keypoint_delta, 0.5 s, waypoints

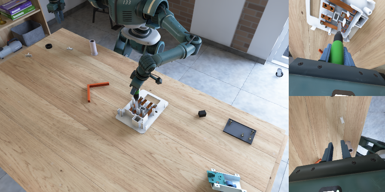R -521 760 1311, 1 100 0, 34 0 94, 24. L -48 848 798, -30 94 15, -44 0 -90, 34. Base. Camera 1027, 0 75 66, 100 0 0

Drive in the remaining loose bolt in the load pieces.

R501500499499501500499501500 L501508499513499532483499471 B500500500
